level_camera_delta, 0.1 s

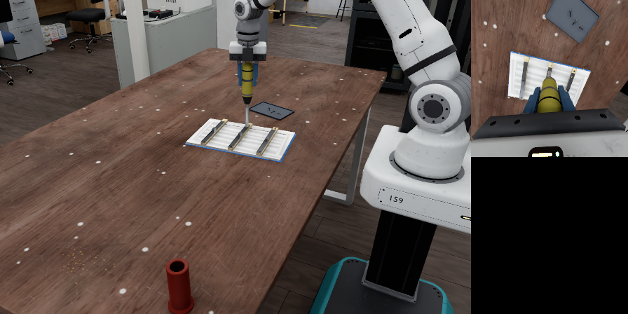R 38 428 1199, 0 100 -2, 100 0 -4, 34. Base. Camera 603, 0 51 86, 100 0 0

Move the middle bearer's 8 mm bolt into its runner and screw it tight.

R500502501500500500466
